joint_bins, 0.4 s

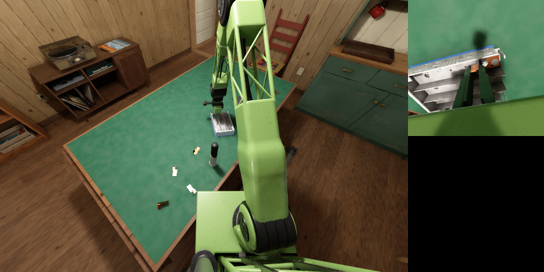R joints -9 49 117 0 15 -90, 755 107 29, -1 0 -100, 99 15 -1, 13. Torso joints 663. Base. Head 0 54. Camera 13 195 815, 59 0 -81, 0 -100 0

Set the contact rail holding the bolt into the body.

128 128 128 128 129 128 1 121 128 128 128 128 128
